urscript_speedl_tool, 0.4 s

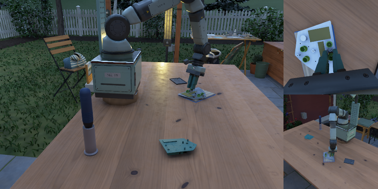R 288 441 1211, -22 96 -18, -63 0 78, 16. Camera 1241, 0 38 93, 100 0 0

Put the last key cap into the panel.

speedl(in_tool([0.006, 0.000, 0.006, 0.01, -0.42, 0.00]), a=5)
rq_move(234)
